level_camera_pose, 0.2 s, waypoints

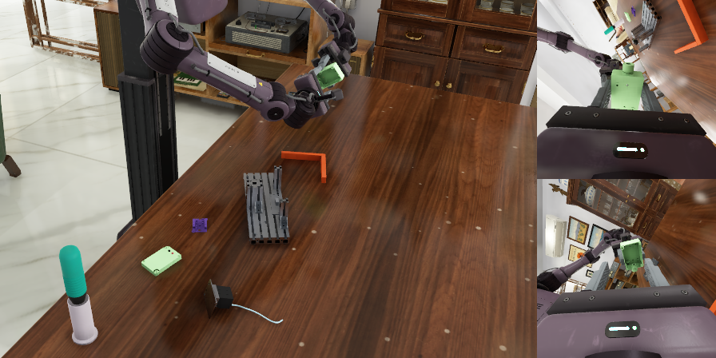R 175 617 1456, 36 1 93, 46 87 -19, 63. L 197 647 1570, -35 15 -92, 60 80 -10, 50. Base. Camera 873, 2 54 84, 100 -4 0
R544654614536501593546587481063 L549662642465515408560580490050 B500500500

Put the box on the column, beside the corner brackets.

R544654614536502593545587480063 L546659634465505407551585485040
